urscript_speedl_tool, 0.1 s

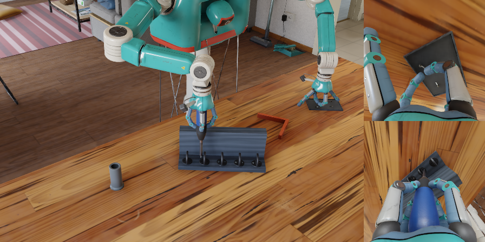R 65 764 1167, 1 100 0, -3 0 100, 28, tips 0 -20 123, 20 0 122, 0 21 123, -22 0 122. L 606 924 1579, 0 100 0, -25 0 97, 4, tips 0 9 111, 96 0 109, 0 -9 111, -94 0 110. Base. Camera 1702, 0 54 84, 100 0 0

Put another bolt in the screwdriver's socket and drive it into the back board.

speedl(in_tool([0.000, 0.000, 0.020, 0.00, 0.00, 0.00]), a=5) # right
rq_move(228) # right
set_thumb([0.000, 0.000, 0.000]) # right
set_index([0.000, 0.000, 0.000]) # right
set_middle([0.000, 0.000, 0.000]) # right
set_ring([0.000, 0.000, 0.000]) # right
speedl(in_tool([0.000, 0.000, 0.000, 0.00, 0.00, 0.00]), a=5) # left
rq_move(246) # left
set_thumb([0.000, 0.000, 0.000]) # left
set_index([0.000, 0.000, 0.000]) # left
set_middle([0.000, 0.000, 0.000]) # left
set_ring([0.000, 0.000, 0.000]) # left
set_base([0.000, 0.000, 0.00])
